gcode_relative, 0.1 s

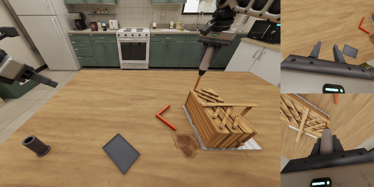R 587 -292 319, 9 -9 -99, 71 71 0, 35. L 430 335 291, 50 -29 -82, -50 -87 0, 40. Base. Camera 126 1 486, 78 2 -62, 2 -100 0

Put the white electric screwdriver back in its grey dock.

T1 G91 G1 X-3.7 Y10.7 Z2.9 A0.0 B0.0 C0.0 S25.8
